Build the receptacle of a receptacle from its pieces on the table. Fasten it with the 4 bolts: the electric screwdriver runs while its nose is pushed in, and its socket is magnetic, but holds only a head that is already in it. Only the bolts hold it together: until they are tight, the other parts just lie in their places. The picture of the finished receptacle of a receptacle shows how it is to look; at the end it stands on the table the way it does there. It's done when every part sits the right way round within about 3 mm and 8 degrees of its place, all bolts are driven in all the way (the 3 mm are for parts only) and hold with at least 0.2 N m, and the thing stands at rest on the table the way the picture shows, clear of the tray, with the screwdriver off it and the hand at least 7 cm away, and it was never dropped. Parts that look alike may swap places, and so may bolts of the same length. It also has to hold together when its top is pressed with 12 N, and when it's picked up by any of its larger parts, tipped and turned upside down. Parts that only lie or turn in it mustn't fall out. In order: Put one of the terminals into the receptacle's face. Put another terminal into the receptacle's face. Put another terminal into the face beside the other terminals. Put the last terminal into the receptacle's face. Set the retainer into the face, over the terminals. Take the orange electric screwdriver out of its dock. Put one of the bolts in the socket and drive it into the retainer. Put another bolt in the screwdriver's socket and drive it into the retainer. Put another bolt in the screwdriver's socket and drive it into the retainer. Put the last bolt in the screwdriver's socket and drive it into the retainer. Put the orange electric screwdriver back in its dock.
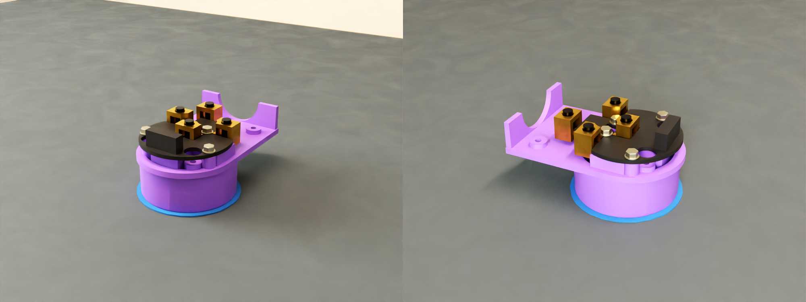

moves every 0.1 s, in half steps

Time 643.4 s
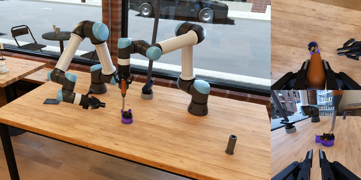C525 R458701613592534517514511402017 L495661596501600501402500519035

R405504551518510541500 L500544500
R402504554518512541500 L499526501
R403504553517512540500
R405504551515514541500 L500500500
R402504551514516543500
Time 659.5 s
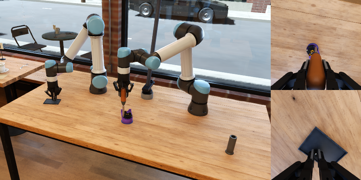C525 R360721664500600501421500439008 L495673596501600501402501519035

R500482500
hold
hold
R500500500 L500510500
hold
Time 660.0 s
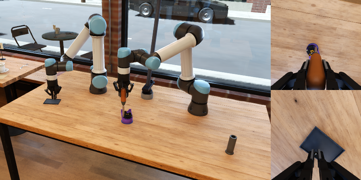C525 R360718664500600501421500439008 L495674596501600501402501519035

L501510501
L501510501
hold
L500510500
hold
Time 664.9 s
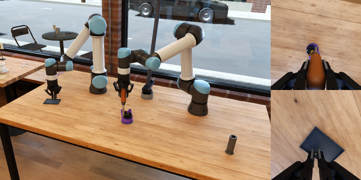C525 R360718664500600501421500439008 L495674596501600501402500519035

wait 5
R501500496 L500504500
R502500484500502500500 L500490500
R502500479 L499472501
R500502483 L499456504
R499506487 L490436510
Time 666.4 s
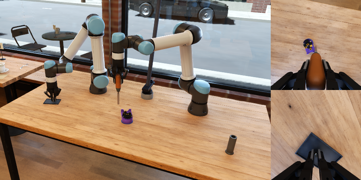C525 R360721660500600501420500440008 L485653604501600501402501519035

R500504500500500500514 L476500518
R500502500500500500505 L490500507
hold
L500498500
R499490501
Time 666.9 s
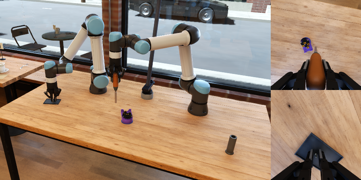C525 R360721660500600501420500440013 L481653607501600501402501519035

R496474504
R491464508
R487466515
R487476515
R494490508
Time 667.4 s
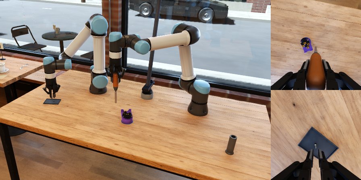C525 R358714663499600500420500440013 L481653607501600501402501519035

hold
hold
hold
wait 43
R500502500
R500514500500494500500
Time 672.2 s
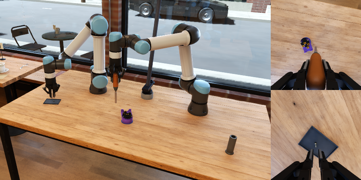C525 R357714663499600501421500439013 L481653607501600501402501519035

R500524500500490500500
R500526500500490500500
R500522500499492501500
R500516500
R500512500500500500500
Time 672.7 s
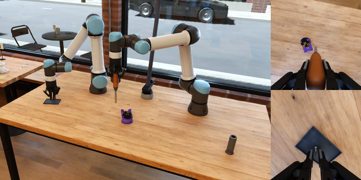C525 R357720663499600500425500434013 L481653607501600501402501519035

R500510500
R500506500
R500504500
R500504500
hold
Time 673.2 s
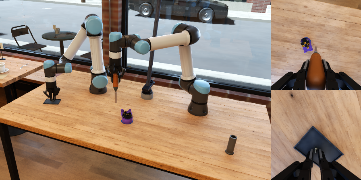C525 R357721663499600500425500434013 L481653607501600501402501519035

hold
R500500500500500500493
R500500500500500500493
R500502500500500500489
R500502500
hold
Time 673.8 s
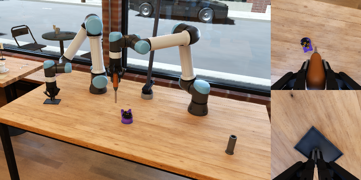C525 R357721663499600500425500434003 L481653607501600501402501519035

hold
R500496500
R500482500
R500464500
R500454500
R500456500
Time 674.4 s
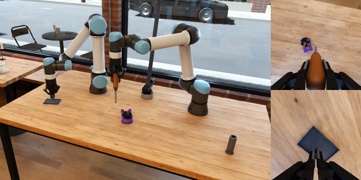C525 R357715663499600500425499434003 L481653607501600501402501519035

R500474500
hold
hold
hold
hold
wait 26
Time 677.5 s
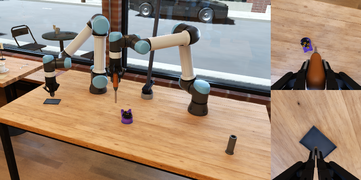C525 R357712663499600500425500434003 L481653607501600501402501519035

R503494500
R506478497501498499500
R520466489501494493500
R551466475504484482500
R577472461507476473500
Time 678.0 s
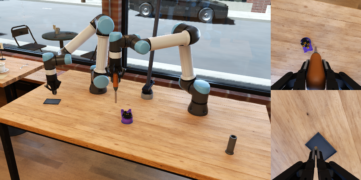C525 R365705659508600503431508428003 L481653607501600501402501519035

R592484454507474468500
R597492450505472465500
R598496449502472462500
R598498449502472462500
R597498450500472460500
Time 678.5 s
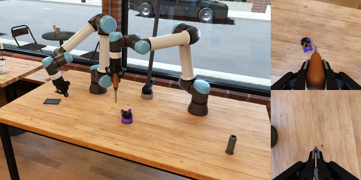C525 R392703646536592513458529414003 L481653607501600501402501519035

R598496449498474460500
R600498447496476459500
R600500447493476459500
R600498447493478459500
R598496449492480460500
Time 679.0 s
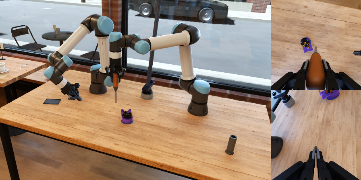C525 R419702631562575522491535407003 L481653607501600501402501519035

R598496449489480457500
R597496447488482456500
R595496449489484457500
R595496449489484457500
R598498446485486456500
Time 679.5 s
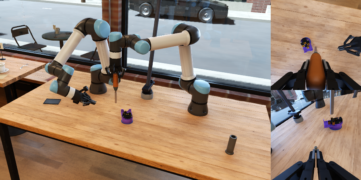C525 R446701617582550529520522405003 L481653607501600501402501519035

R597498447485490456500
R598498449486492457500
R598500454486492460500
R595504471488496467500
R584508488492500477500
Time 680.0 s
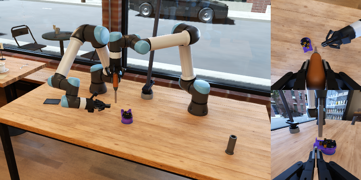C525 R472701607592524532532502405003 L481653607501600501402501519035

R562510501
R537508506499500496500 L500498500
R516504504
hold
hold
hold
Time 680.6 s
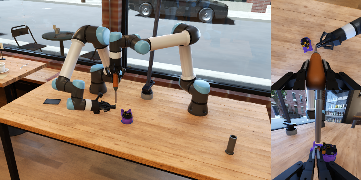C525 R479702608592522531532500405003 L481653607501600501402501519035

R500500500
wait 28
L500500500
L500506503
L500512506
L500512506
L499510504
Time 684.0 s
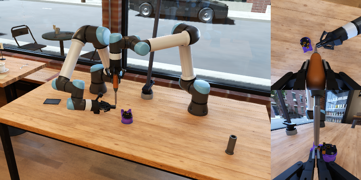C525 R479702608592522531532500405003 L481656608501600501402501519035

L500508503
L501506501
L500504500
L500504500
L500506500
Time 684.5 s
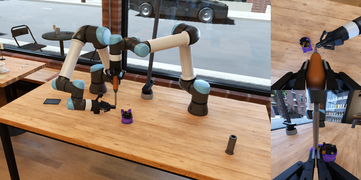C525 R479702608592522531532500405003 L481658608501600501402501519035

R500498500 L500510500
L499512501
L500512500
hold
hold
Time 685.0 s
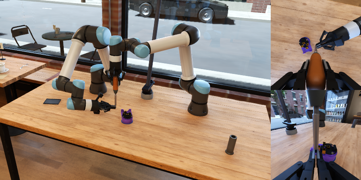C525 R479702608592522531532500405002 L481659608500600501402500519035

L501500501
L501496501
hold
L500500500
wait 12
L500502500
L500506500
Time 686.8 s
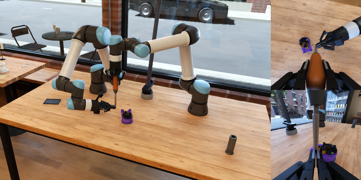C525 R479702608592522531532500405002 L481659608500600501402500519035

L500510500
L501510501
hold
hold
L500500500
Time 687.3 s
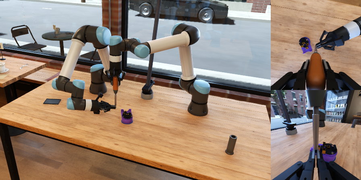C525 R479702608592522531532500405003 L481659608500600501402500519035

L500496500
L501496501
hold
hold
L500500500
hold
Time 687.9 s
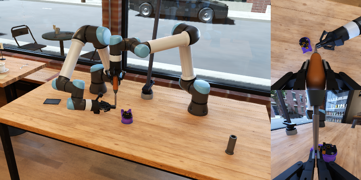C525 R479702608592522531532500405002 L481659608500600500402500519035

hold
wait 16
R500500500500500500514
R500500500500500500507
hold
hold
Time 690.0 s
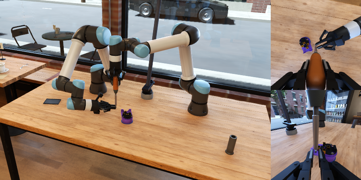C525 R479702608592522531532500405013 L481659608501600501402501519035

hold
hold
L500490500
L500476500
L504466499
L517468495
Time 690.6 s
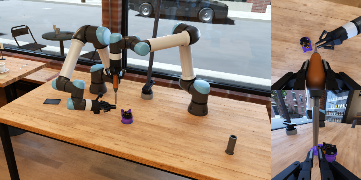C525 R479702608592522531532500405013 L482655608501600501402501519035

R493498499 L537478489
R477494494 L558494482
R460488494496500507500 L567510479
R446482502487498518500 L560526484
R438474514478496529527 L547540488
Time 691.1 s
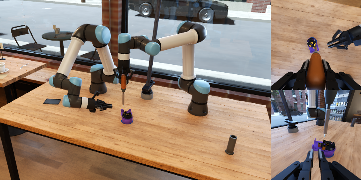C525 R470700607591529530533498405013 L496655604500600501402500519035

R440472525474494537500 L524554493
R446472531471492542500 L506556497
R449474533470490546500 L500544500
R449472536471490548500 L500526500
R449472536471488548500
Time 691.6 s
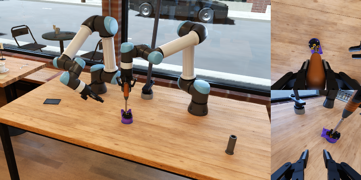C525 R455692615570568523542487410040 L499668603501600501402501519035

R450472535473486549500 L501500501
R449470533475486549500
R447470532477484548500 L500498500
R447470535478484549500
R449470536478484549500
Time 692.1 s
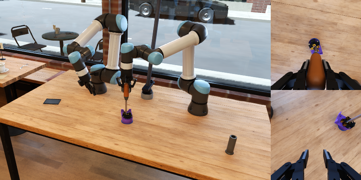C525 R442685623535593511557488419040 L499669603501600501402501519035

R453472532481484546500
R459476526485486539500
R472484520491490528500
R484490513496494518500
hold
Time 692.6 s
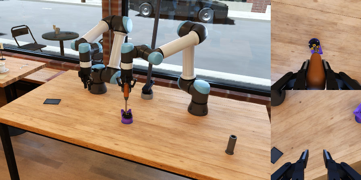C525 R431679631502600500568498427040 L499668603501600501402501519035

R499500501
hold
hold
hold
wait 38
L497502500
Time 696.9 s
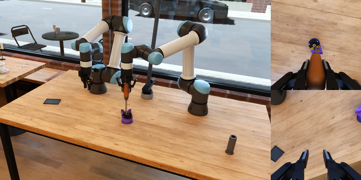C525 R431678631500600500569500427040 L499669603501600501402501519035

L497504500
L499504499
L500502500
L500502500
L500502500
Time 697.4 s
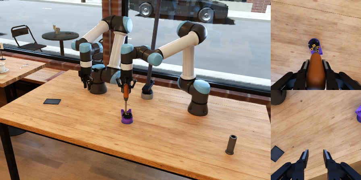C525 R431678631500600500569500427040 L499670603501600501402501519035

L500504500
L500506500
L500506500
L500508500
hold
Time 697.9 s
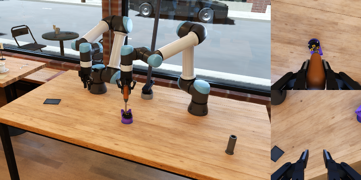C525 R431678631500600500569500427040 L499672603501600501402501519035

L500498500
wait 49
L500502500
L500506500
L500510500
L500512500
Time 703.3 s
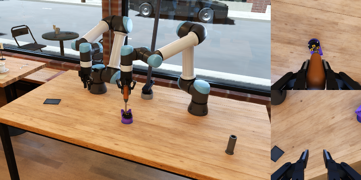C525 R431678631500600500569500427040 L499672603501600501402501519035

hold
L501508501
L501510501
hold
hold
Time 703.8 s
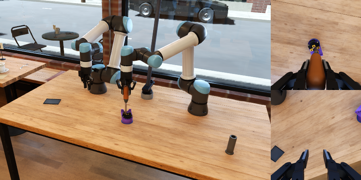C525 R431678631500600500569500427040 L499673603501600501402501519035

hold
L500510500
hold
hold
L500510500
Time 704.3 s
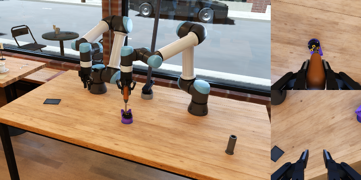C525 R431678631500600500569500427040 L499673603501600501402501519035

hold
L500510500
hold
L500510500
hold
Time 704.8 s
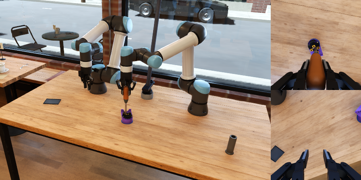C525 R431678631500600500569500427040 L499673603501600501402501519035

L500510500
hold
L500510500
L500512500
hold
